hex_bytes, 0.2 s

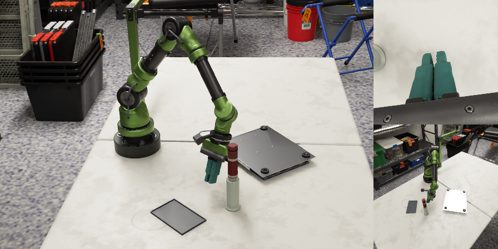R 36 973 1457, -24 94 -25, -72 0 70, 6. Camera 1019, -2 47 88, 100 4 0

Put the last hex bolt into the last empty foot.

6FA76276D83D99D790FFF
